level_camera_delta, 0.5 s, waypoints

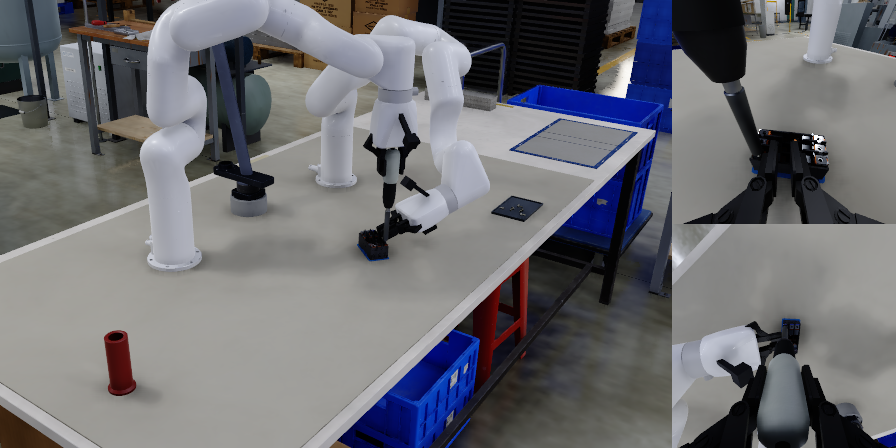R 136 548 1544, 0 100 0, -94 0 -34, 36. L 143 732 1583, -86 34 -39, -42 0 91, 13. Camera 788, 1 41 91, 100 -2 0

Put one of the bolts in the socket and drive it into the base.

R499506500500500499464 L500500500
